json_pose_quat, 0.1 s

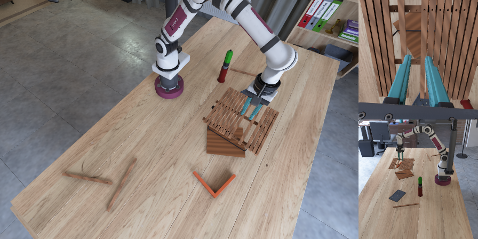R 444 -76 213, 5 -6 -100, -99 11 -5, 24. Camera 410 -489 725, -28 41 -87, 82 57 0
{"arm": {"position": [0.444, -0.076, 0.213], "rotation": [0.002, 0.665, -0.746, 0.036], "gripper": 0.024}}

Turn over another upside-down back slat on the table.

{"arm": {"position": [0.455, -0.026, 0.223], "rotation": [-0.025, 0.619, -0.783, 0.051]}}
